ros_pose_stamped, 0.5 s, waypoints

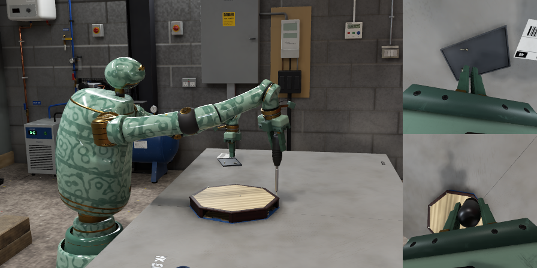R 736 -270 991, 21 17 -96, 59 -81 -1, 36. L 629 390 807, 0 -1 -100, 42 91 -1, 6. Base. Camera 417 -1952 1373, 3 98 -19, 100 -3 -2
right_pose: {position: {x: 0.7359, y: -0.2701, z: 0.9914}, orientation: {x: -0.943, y: -0.305, z: -0.128, w: 0.046}}
right_gripper: {position: 0.0359}
left_pose: {position: {x: 0.6294, y: 0.3896, z: 0.8067}, orientation: {x: 0.216, y: 0.976, z: -0.003, w: 0.000}}
left_gripper: {position: 0.0062}
base: {forward: 0.0000, left: 0.0000, turn_left: 0.000}

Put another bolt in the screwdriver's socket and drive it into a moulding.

right_pose: {position: {x: 0.7328, y: -0.2735, z: 0.9866}, orientation: {x: -0.943, y: -0.305, z: -0.128, w: 0.046}}
right_gripper: {position: 0.0258}
left_pose: {position: {x: 0.6281, y: 0.3899, z: 0.7962}, orientation: {x: 0.214, y: 0.977, z: -0.003, w: 0.000}}
left_gripper: {position: 0.0081}
base: {forward: 0.0000, left: -0.0001, turn_left: 0.000}
